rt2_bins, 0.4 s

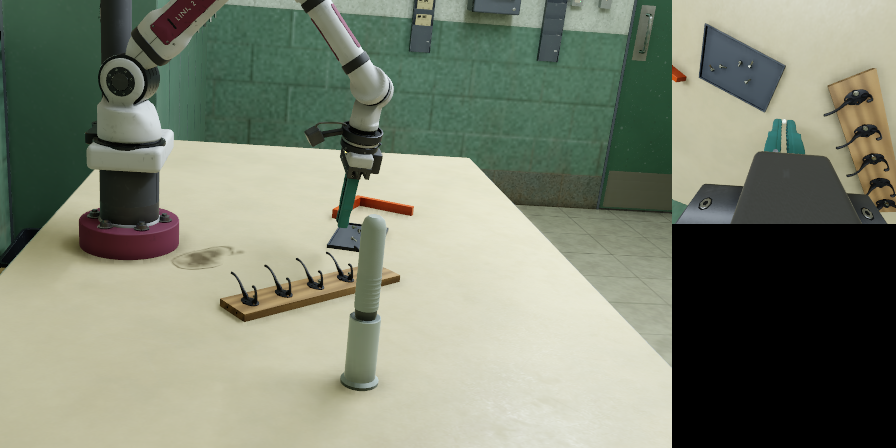R 371 -21 834, -10 19 -98, 9 -98 -20, 6. Camera 238 -1351 1252, 9 95 -31, 99 -7 8

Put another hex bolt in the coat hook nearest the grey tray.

0 128 99 127 125 82 165 255
